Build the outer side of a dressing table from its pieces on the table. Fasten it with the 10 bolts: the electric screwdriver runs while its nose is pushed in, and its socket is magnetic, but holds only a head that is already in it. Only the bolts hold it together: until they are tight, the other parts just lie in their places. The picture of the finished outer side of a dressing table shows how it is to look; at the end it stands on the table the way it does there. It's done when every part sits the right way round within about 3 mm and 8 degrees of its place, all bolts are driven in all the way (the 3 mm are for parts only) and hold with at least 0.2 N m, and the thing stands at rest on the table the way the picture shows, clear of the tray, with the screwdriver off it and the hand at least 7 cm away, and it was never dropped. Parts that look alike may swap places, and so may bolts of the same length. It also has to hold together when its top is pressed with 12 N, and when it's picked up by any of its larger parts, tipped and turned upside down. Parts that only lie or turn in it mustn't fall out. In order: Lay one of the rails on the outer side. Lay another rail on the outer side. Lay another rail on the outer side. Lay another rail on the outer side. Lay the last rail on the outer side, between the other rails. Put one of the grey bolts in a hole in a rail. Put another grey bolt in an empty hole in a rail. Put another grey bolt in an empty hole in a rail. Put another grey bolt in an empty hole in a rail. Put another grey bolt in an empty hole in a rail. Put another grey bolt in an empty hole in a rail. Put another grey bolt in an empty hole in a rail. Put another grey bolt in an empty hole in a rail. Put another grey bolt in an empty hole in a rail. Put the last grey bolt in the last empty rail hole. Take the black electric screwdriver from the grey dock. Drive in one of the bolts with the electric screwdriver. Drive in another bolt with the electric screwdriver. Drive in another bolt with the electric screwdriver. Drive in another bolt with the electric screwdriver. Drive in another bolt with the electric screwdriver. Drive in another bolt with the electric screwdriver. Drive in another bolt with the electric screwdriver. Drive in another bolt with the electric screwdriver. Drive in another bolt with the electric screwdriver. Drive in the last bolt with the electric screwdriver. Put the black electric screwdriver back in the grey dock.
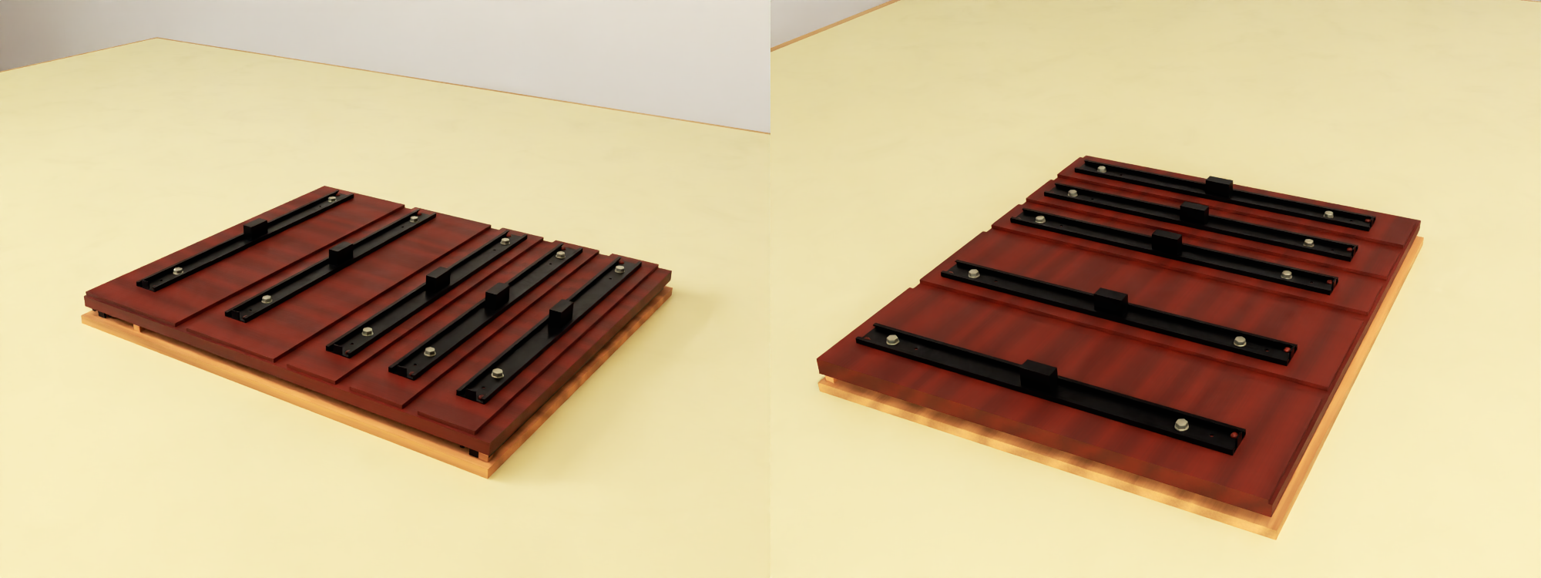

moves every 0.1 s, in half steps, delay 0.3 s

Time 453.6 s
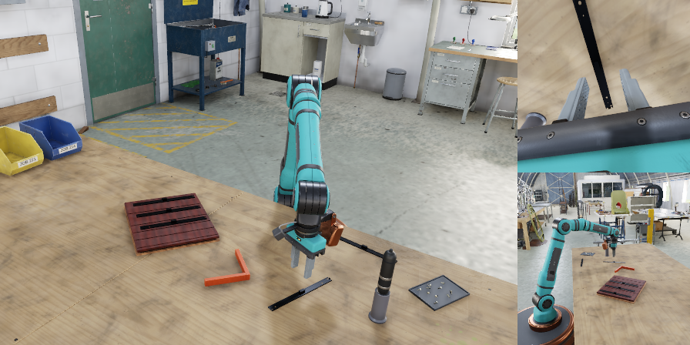C525 R541699511498600502440497580044

R499506502
hold
R500500503500498500500
hold
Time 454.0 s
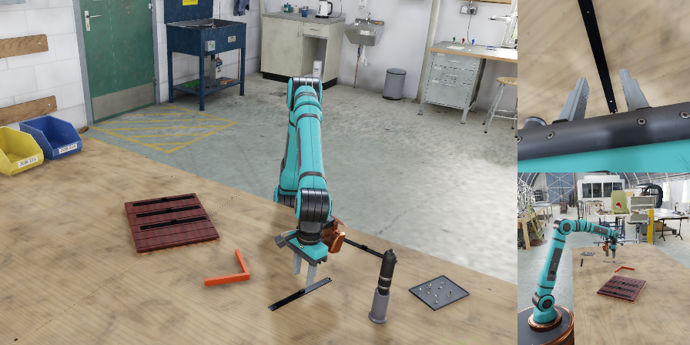C525 R542703511498600501440498580044

hold
R499496502
hold
hold
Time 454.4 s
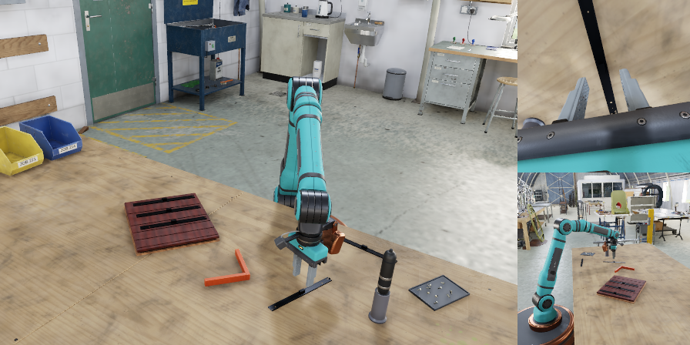C525 R542704511498600502439498579044

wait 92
R500504503500500500488
R503518500
R504534498500502500481
R504544495
R502546497
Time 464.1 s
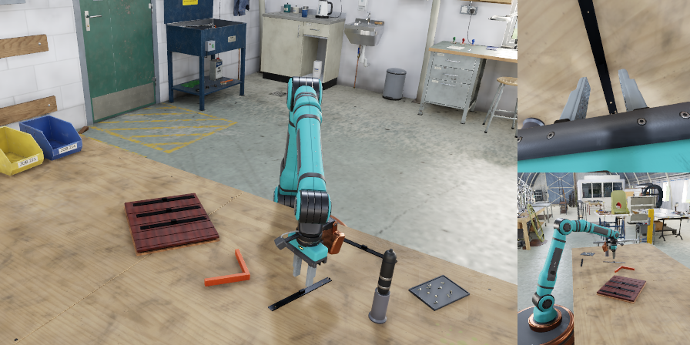C525 R542704511498600502439498579032

R502538501
R500524503498500499500
R500510503
R499502502498500499503
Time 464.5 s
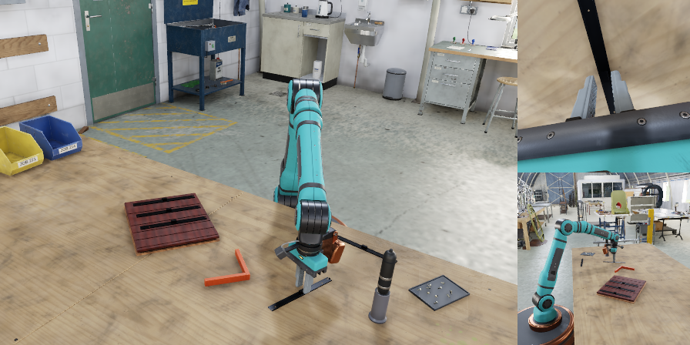C525 R543712510498600502440497580022

hold
R499498502500500500475
hold
hold
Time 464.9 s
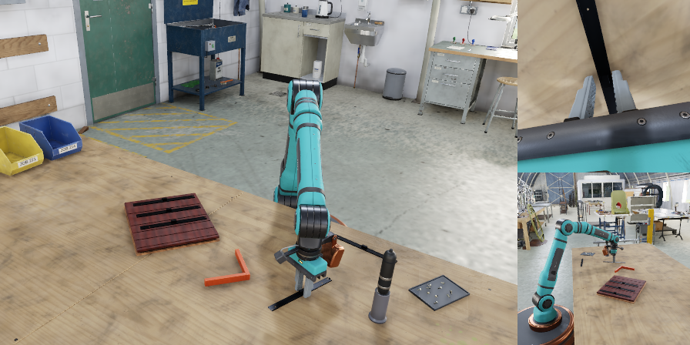C525 R543714510499600501440498580025

hold
R500496503
hold
hold
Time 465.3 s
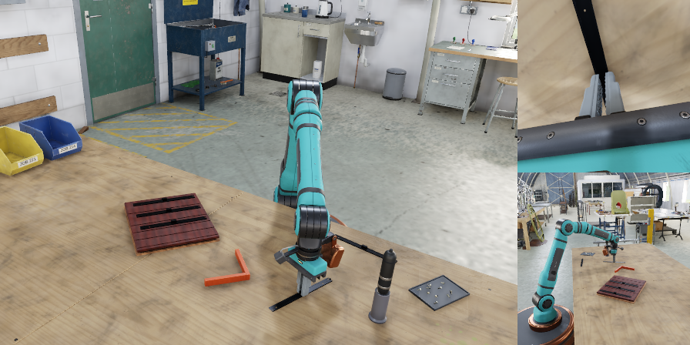C525 R543714510499600502440498580007

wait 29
R498486503
R498464503
R491436508500506500500
R481408516500520500500
R462404524498540499500
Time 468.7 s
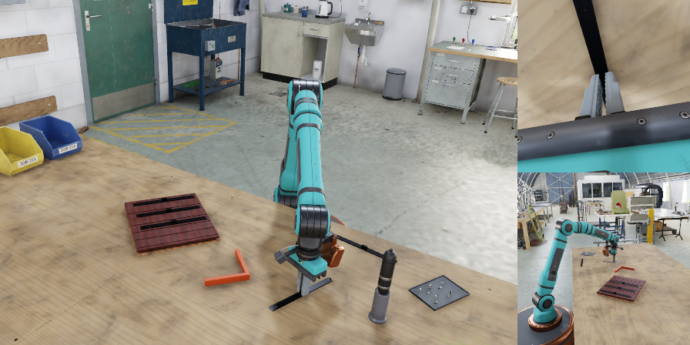C525 R543714510499600502440498580007

R442424538498564499500
R427450547498580499500
R419472552500590500500
R416484554500594500500
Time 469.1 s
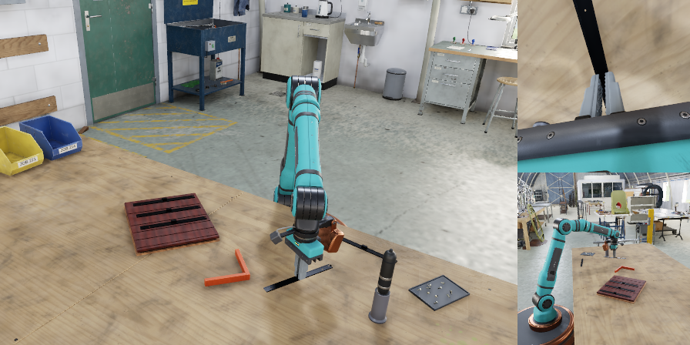C525 R539700512499600501452498588007

R414494555500594500500
R411498554498594500500
R411498553498594500500
R411496550498594500500
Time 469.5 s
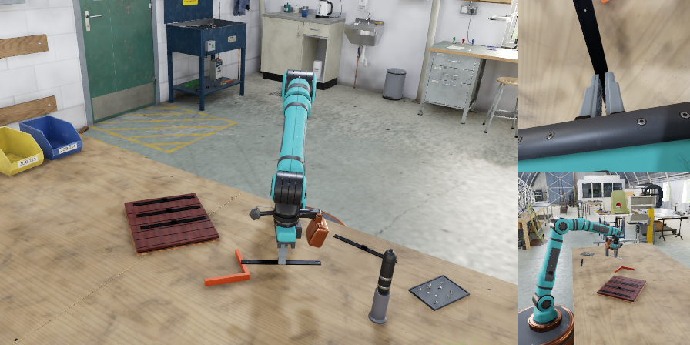C525 R527695519499600501495499600007

R415494551498594501500
R415490553498592501500
R414490556498592501500
R413494557499594501500
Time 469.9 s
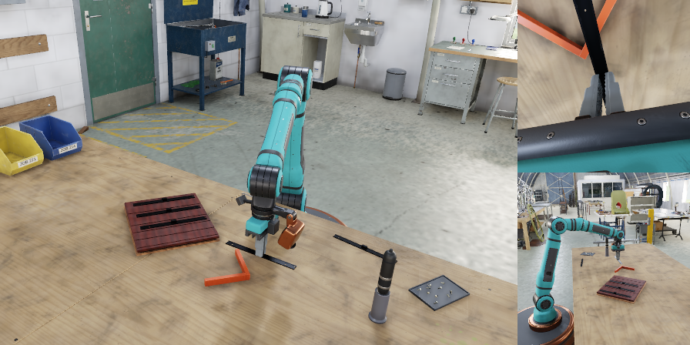C525 R511696529500600501555499583007

R412498557499594502500
R413500557500594500500
R419500557500594500500
R419498557498594500500
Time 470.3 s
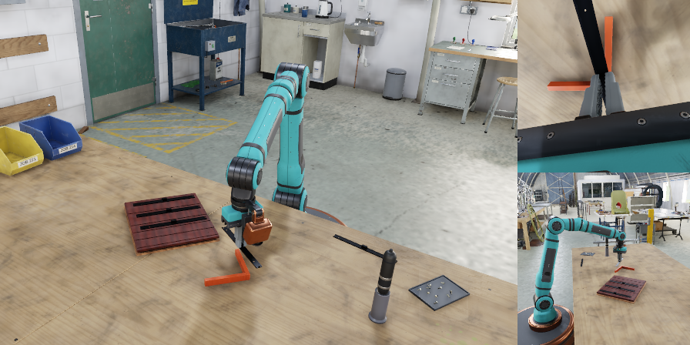C525 R496695538499600501591501542007

R415496557498594502500
R409494557498592502500
R409494555500592500500
R411496554500592500500
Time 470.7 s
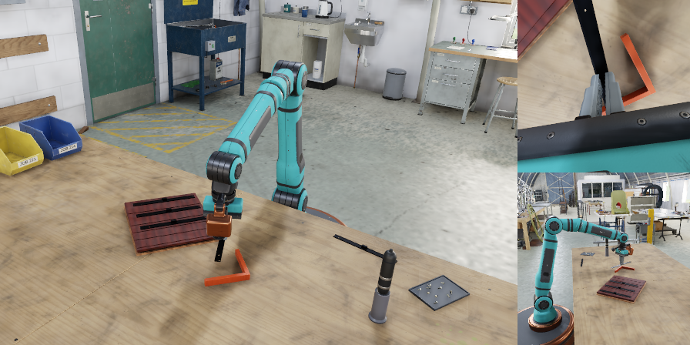C525 R482695547499600501599501487007

R414500552500594500500
R419506552498590501500
R426514547499584501500
R440522539499568502500
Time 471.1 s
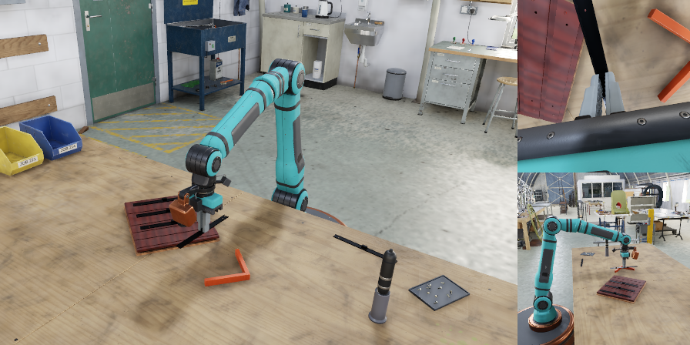C525 R467695556499600501578501437007

R462532526500542500500
R482534514
R498528506
R502518501
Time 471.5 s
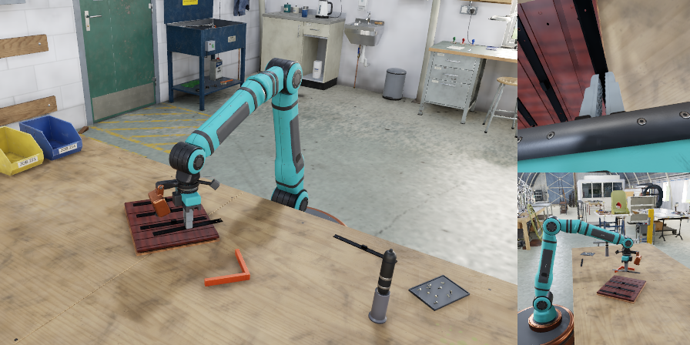C525 R455697564499600501541501409007

R504508501
R504504501
hold
hold
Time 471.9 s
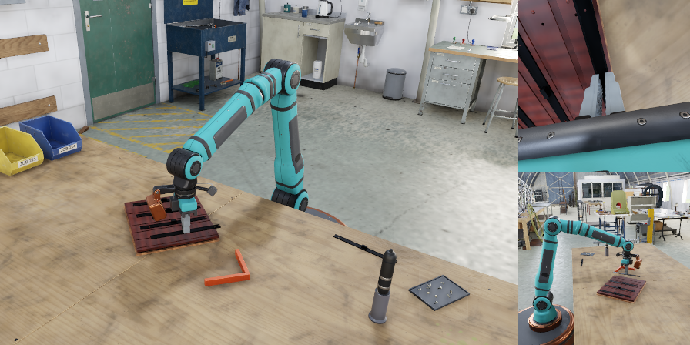C525 R453702565499600501537501407007

hold
hold
hold
hold
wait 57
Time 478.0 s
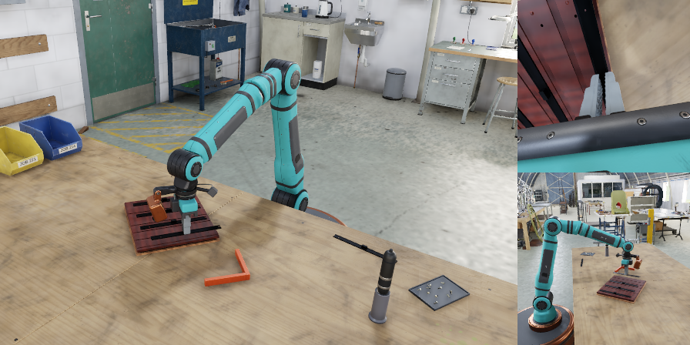C525 R454703565499600501537501407007

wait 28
R497498503
R489504506
R478510511500502500500
R473514513
R474516511
R481518510502500501500
R489518506
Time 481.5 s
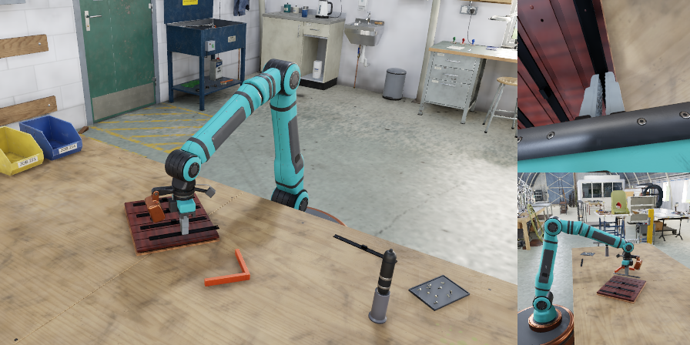C525 R451704566499600501537501407007

hold
R499504502500500500500
hold
hold
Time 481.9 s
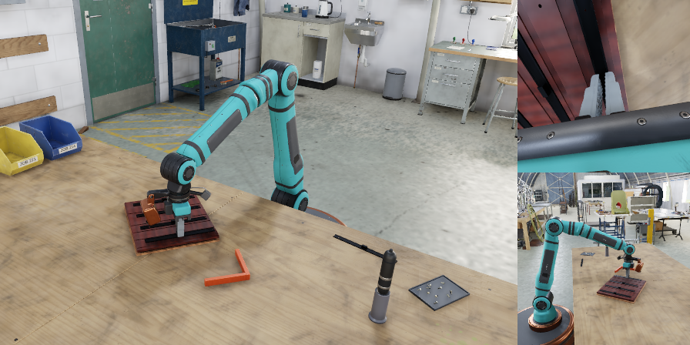C525 R448708567499600502536502407007

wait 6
R500498500
R500500500
hold
R500500500
R499500502
R501502503
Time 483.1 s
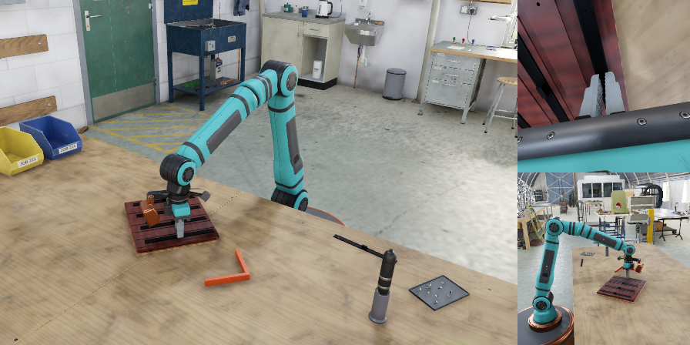C525 R448708567499600502536502407007

hold
R501502503
hold
R500502500
